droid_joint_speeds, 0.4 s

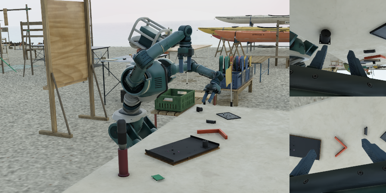R joints 130 46 -87 100 -54 115 -117, 362 -206 1111, 0 0 -100, 0 100 0, 110. L joints 95 80 -104 111 -47 73 79, 344 254 836, -20 -68 -71, 88 -44 17, 49. Torso joints 258. Base. Camera 1066 -2110 1379, -44 87 -20, 90 45 -3

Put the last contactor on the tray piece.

[0.00, 0.00, 0.00, 0.00, 0.00, 0.00, 0.00, 0.00, -0.04, 0.03, -0.02, -0.04, 0.12, 0.16, 0.22, 0.55, 0.000, 0.000, 0.000, 0.000]
